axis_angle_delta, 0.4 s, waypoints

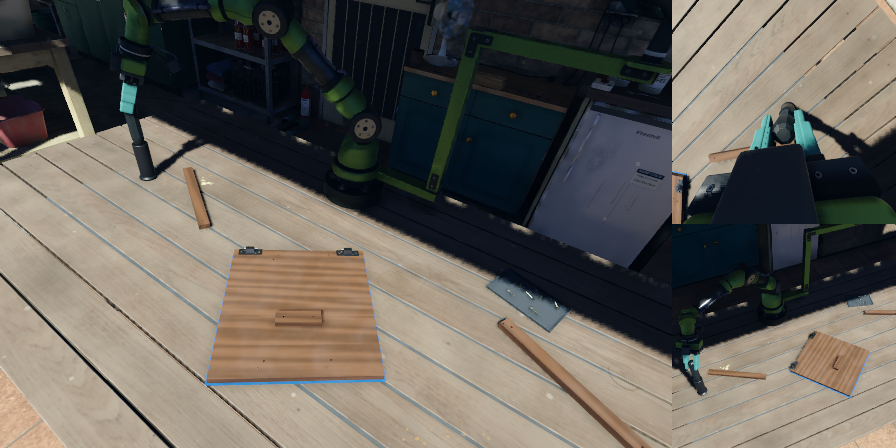R 326 -490 210, 30 -19 -93, -53 -85 0, 29. Camera 792 431 593, -67 -40 -62, -57 82 8

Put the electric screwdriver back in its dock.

position: 0.0 0.0 -0.3; rotation: -0.08 0.23 0.97 0.2; gripper: 0.1
